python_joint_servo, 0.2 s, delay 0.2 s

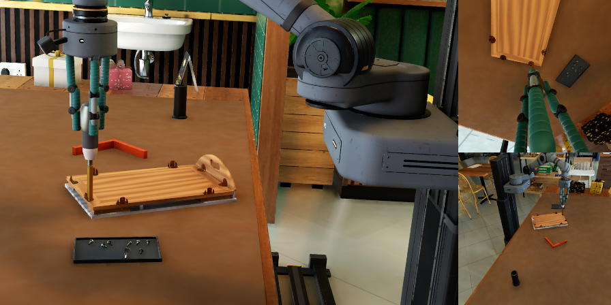R joints -44 71 51 60 -24 81 47, 596 -116 179, 0 -2 -100, -99 11 0, 37. Torso joints 755. Base. Camera 337 1227 528, -1 -96 -28, -100 -1 6
arm.servo_j([-0.761, 1.239, 0.888, 1.055, -0.418, 1.407, 0.812])
arm.gripper.move(0.037)
torso.move(0.755)
base.move(0.000, 0.000, 0.000)

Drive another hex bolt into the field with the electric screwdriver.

arm.servo_j([-0.758, 1.235, 0.879, 1.062, -0.424, 1.410, 0.782])
arm.gripper.move(0.020)
